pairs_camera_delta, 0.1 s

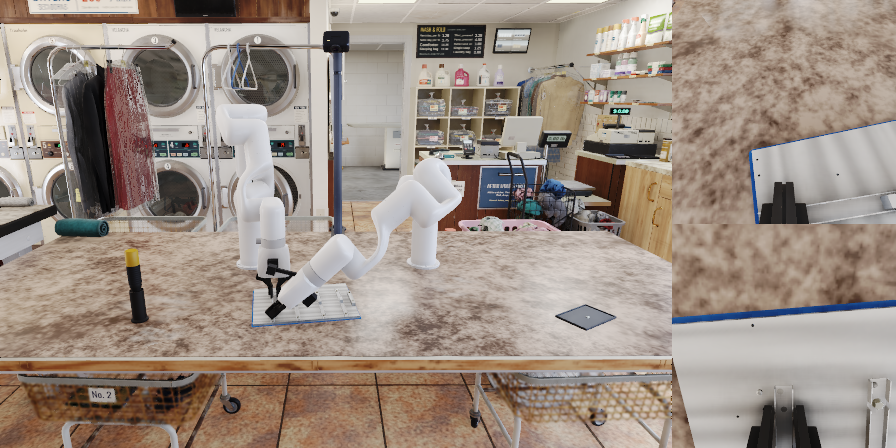R -196 210 1450, -1 96 27, 100 -1 8, 11. L -177 247 1301, -73 66 21, 5 -25 97, 0. Camera 627, 0 -96 -27

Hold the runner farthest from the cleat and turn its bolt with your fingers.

R: position x=+4 y=+0 z=+1 rotation rx=+0.0 ry=+0.2 rz=-0.5 grip=-11 | L: position x=+7 y=+26 z=+13 rotation rx=+1.4 ry=+0.5 rz=-1.9
